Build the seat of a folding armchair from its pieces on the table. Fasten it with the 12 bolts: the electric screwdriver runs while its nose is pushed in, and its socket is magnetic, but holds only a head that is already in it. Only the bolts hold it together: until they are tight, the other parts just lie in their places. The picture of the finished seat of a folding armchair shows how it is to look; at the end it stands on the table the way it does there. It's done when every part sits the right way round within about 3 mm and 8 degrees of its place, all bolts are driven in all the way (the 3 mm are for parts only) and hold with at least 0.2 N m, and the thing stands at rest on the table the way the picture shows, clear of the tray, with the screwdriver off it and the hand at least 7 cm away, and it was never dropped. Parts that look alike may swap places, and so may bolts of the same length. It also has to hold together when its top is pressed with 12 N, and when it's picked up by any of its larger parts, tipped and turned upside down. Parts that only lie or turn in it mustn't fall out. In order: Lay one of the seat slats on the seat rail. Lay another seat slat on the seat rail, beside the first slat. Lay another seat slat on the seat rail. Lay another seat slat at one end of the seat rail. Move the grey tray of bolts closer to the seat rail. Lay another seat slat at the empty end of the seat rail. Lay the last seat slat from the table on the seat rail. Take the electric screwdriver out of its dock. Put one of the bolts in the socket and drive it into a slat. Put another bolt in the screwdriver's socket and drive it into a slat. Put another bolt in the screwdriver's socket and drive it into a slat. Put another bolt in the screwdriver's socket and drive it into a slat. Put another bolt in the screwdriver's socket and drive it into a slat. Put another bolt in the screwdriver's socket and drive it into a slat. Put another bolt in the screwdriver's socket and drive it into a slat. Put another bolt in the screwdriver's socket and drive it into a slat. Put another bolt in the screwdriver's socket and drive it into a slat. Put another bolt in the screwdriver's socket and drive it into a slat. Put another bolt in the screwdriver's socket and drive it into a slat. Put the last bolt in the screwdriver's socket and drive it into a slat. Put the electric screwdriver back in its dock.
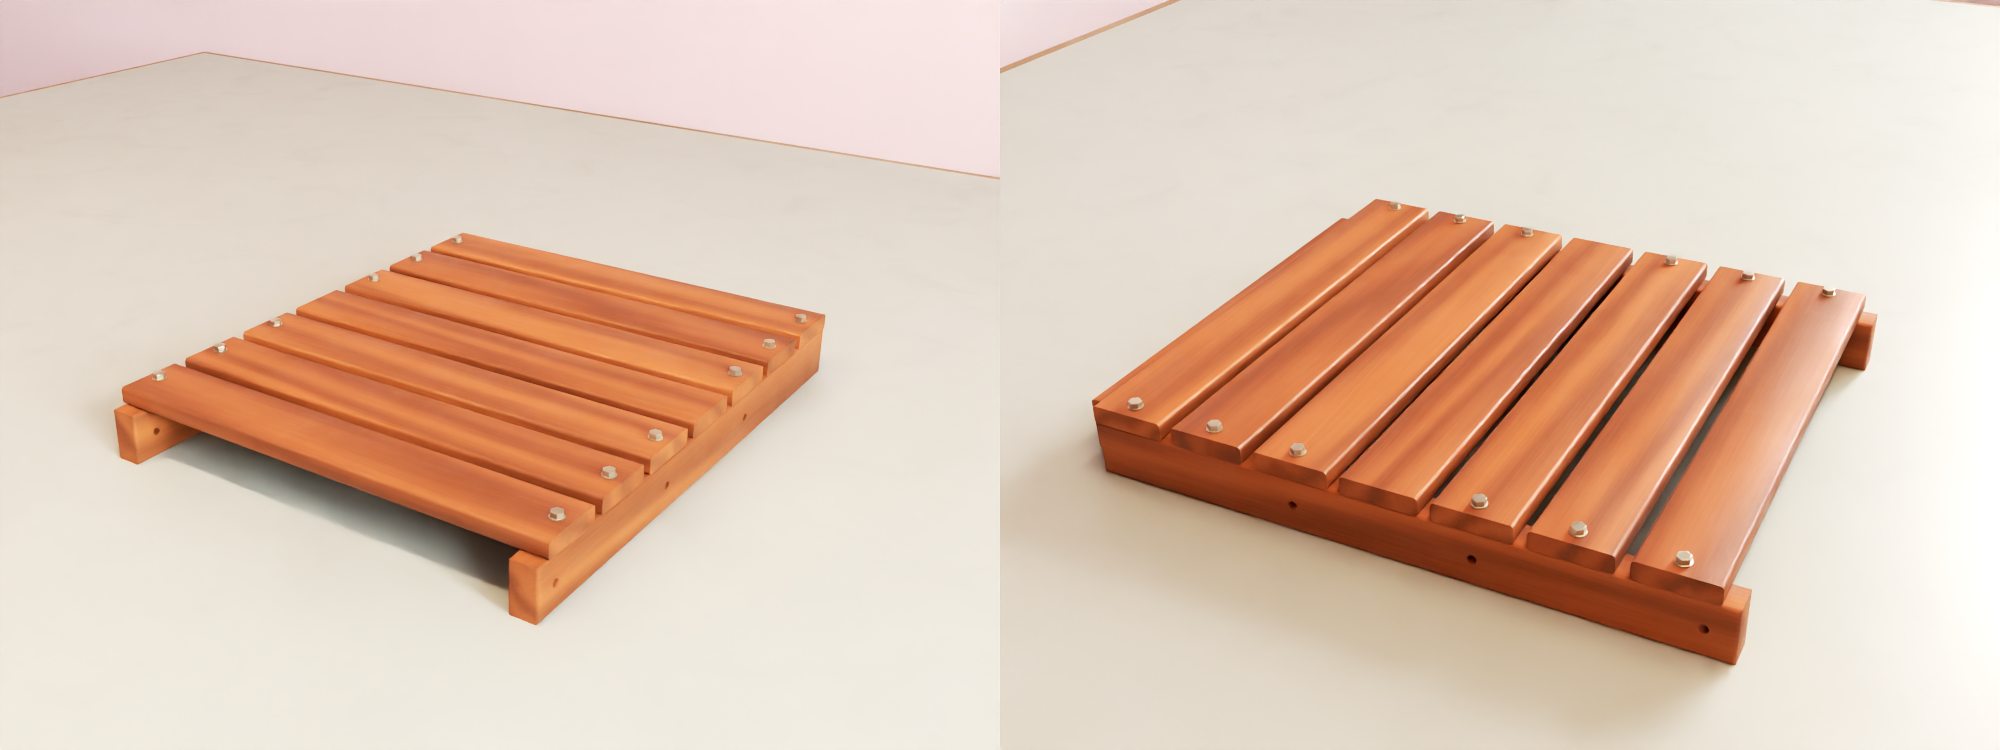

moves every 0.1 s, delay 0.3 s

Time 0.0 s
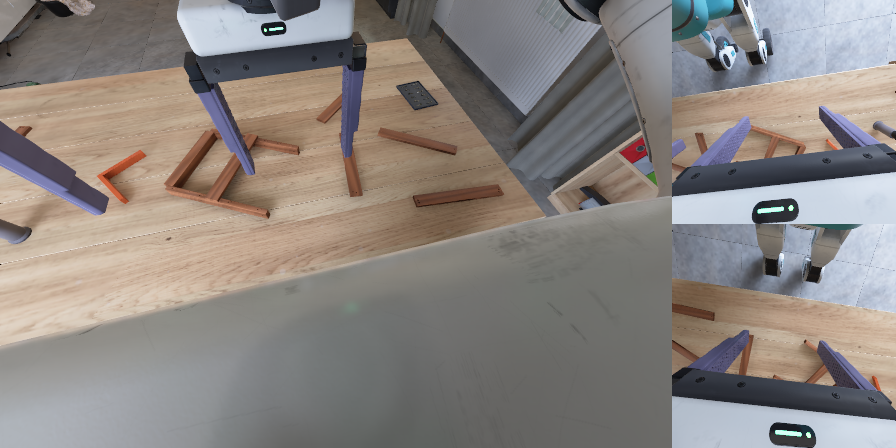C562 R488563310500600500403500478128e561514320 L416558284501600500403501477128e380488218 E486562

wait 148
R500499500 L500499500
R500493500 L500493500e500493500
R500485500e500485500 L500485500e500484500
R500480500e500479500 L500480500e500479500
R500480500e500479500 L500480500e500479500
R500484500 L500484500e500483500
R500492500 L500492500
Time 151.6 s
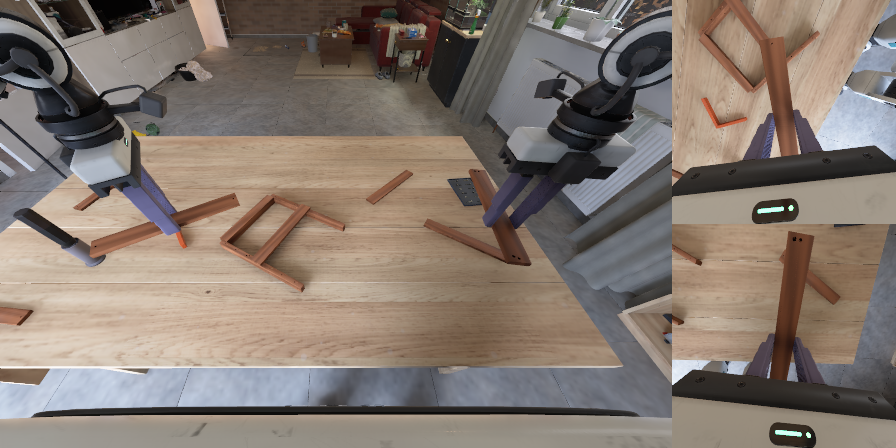C550 R582584321500600500599500487034e627514262 L424585323500600500549500413035e375523267 E500550

L533528521504490503500
L533528522504490503500
L533528522504490503500
L533528522504489502500e533505529
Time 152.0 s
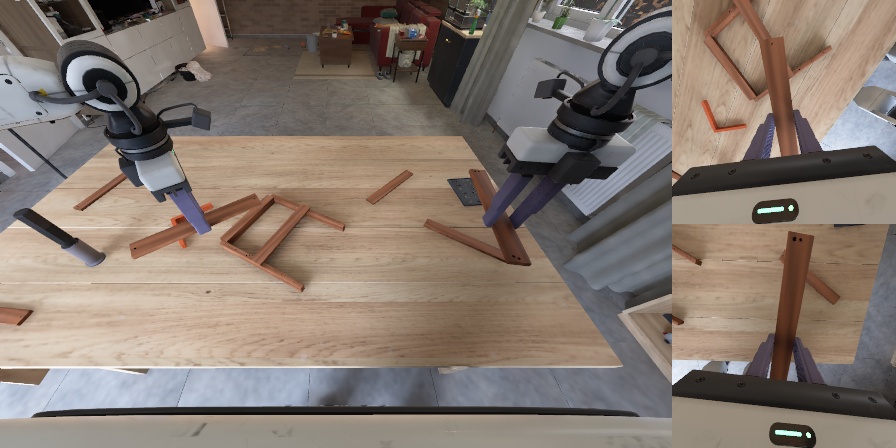C550 R582584321500600500599500487034e627514262 L434593330496600502559504419035e381523277 E500550

L533527521504489502500
L533527521504489503500
L532529522504490503500
L532529523504490502500
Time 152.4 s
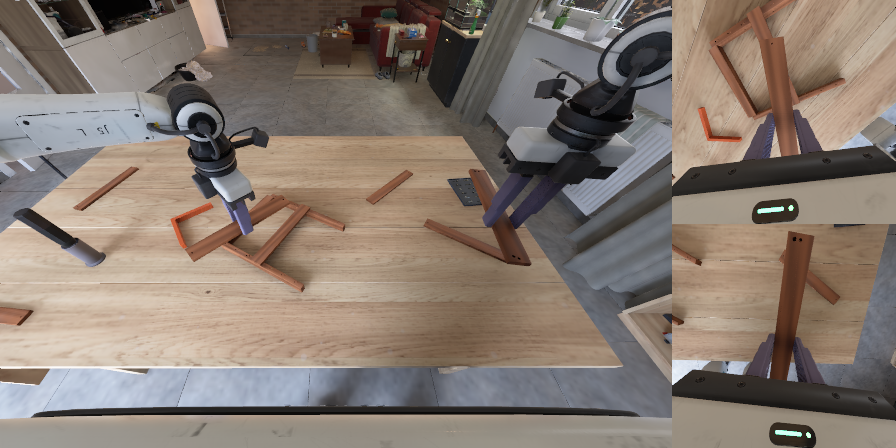C550 R582584321500600500599500487034e627514262 L449606339490599506571511431035e396526291 E500550

L531528522504490502500
L525527518503492502500
L516526511502495501500
L507523506
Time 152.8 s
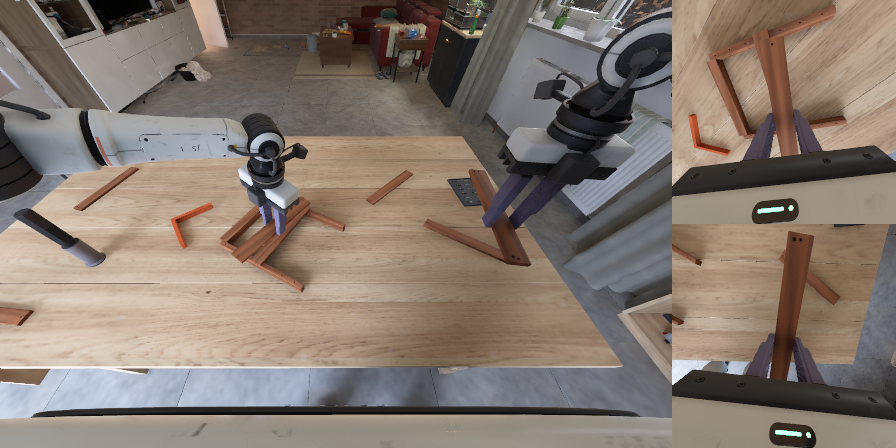C550 R582584321500600500599500487034e627514262 L464619349485598509581518444035e414532302 E500550

L502519502501499500500
L500512501
L499505500
hold
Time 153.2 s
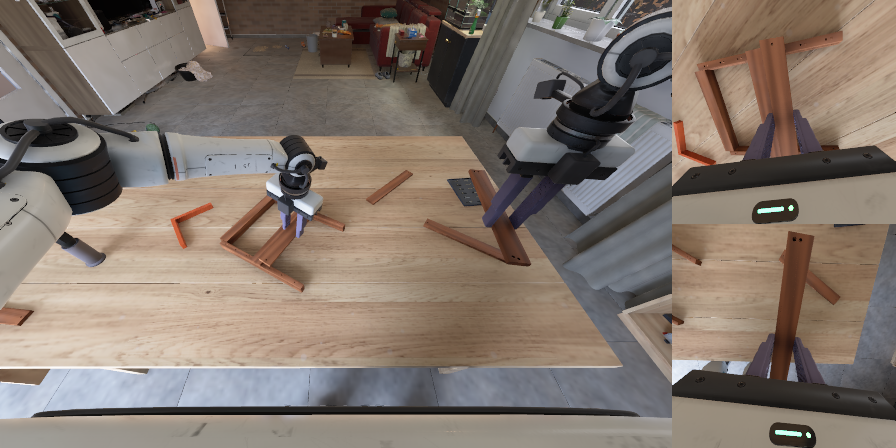C550 R582584321500600500599500487034e627514262 L472631354481598510585521451035e427540305 E500550

L500500500
hold
hold
hold
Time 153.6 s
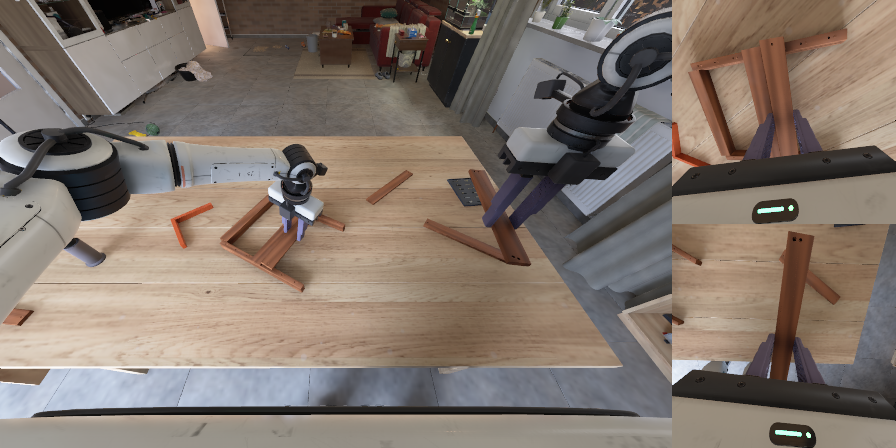C550 R582584321500600500599500487034e627514262 L472634354481598510585521452035e427542305 E500550

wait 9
L499502500
L499504499
L499504499
L500503499
L500503499
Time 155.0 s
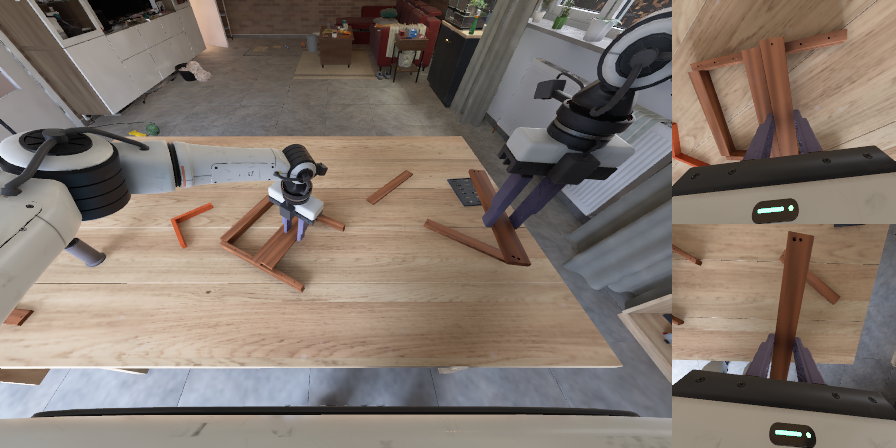C550 R582584321500600500599500487034e627514262 L472635354481598510585521452035e427542305 E500550

L500503499
L500503500
hold
L500502500
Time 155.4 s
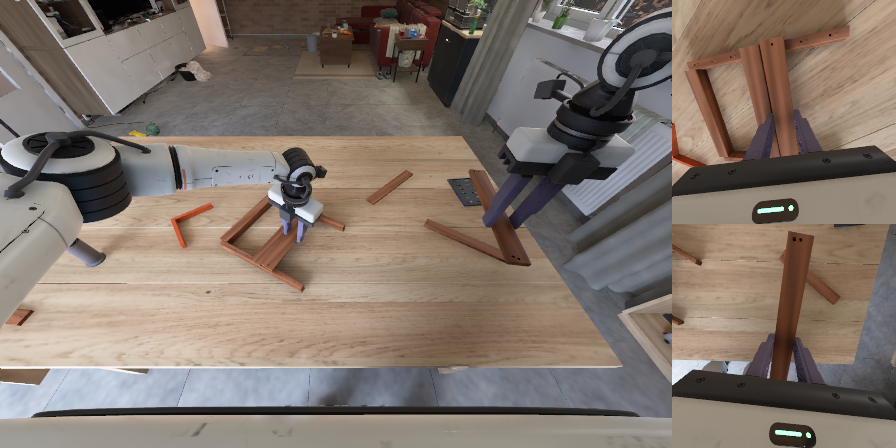C550 R582584321500600500599500487034e627514262 L471636354481598510585521452035e427543305 E500550

L500502500
L500502500
hold
L500501500
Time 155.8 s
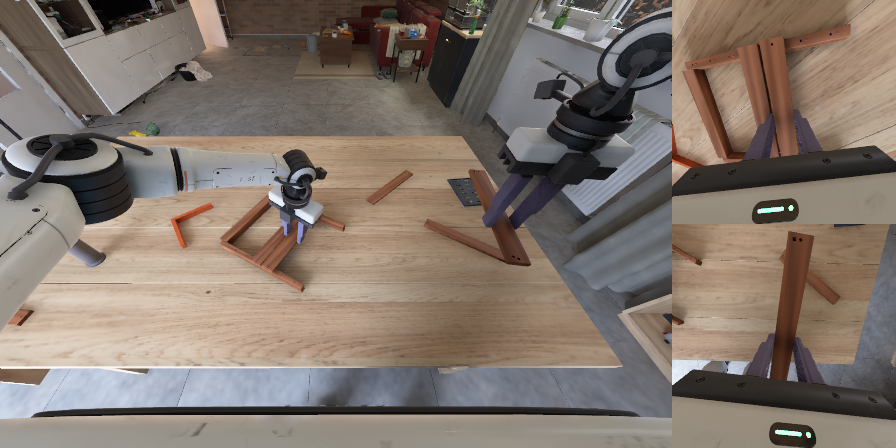C550 R582584321500600500599500487034e627514262 L471637354482598510585521452035e427544305 E500550

L500501500
L500501500
L500501500500500500515
L500501500500500500505
